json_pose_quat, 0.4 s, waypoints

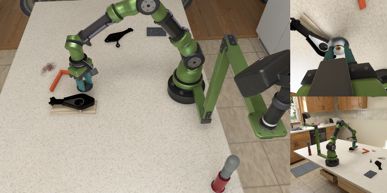R 449 8 88, 0 -1 -100, -58 -82 0, 36. Camera 249 765 891, -5 -64 -77, -100 8 0
{"arm": {"position": [0.449, 0.008, 0.088], "rotation": [0.003, 0.953, -0.302, 0.001], "gripper": 0.036}}

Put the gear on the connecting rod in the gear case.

{"arm": {"position": [0.468, 0.053, 0.081], "rotation": [0.001, 0.996, -0.086, 0.000], "gripper": 0.026}}
